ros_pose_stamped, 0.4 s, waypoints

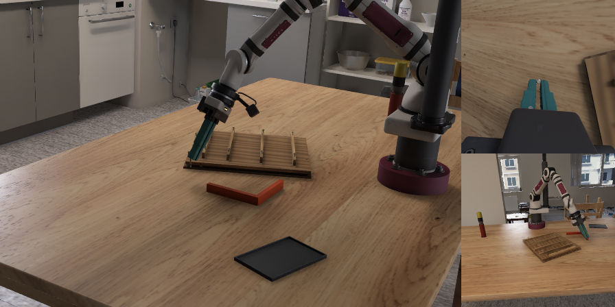R 440 321 63, 20 44 -88, 11 -90 -43, 6. Camera -309 1556 567, 44 -84 -32, -87 -49 6
pose: {position: {x: 0.4396, y: 0.3212, z: 0.0632}, orientation: {x: -0.968, y: -0.032, z: -0.110, w: 0.223}}
gripper: {position: 0.0060}

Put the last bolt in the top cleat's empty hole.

pose: {position: {x: 0.5043, y: 0.2157, z: 0.0720}, orientation: {x: -0.952, y: -0.190, z: -0.215, w: 0.109}}
gripper: {position: 0.0032}
